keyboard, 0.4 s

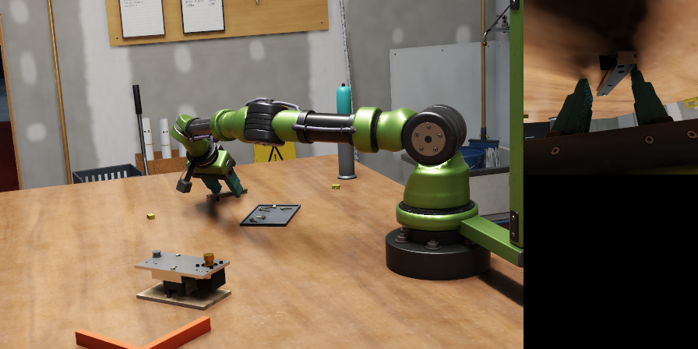R -109 435 1827, 30 75 59, -88 -1 47, 47. Camera 455, -1 22 98, 100 7 0

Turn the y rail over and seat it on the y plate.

> x47
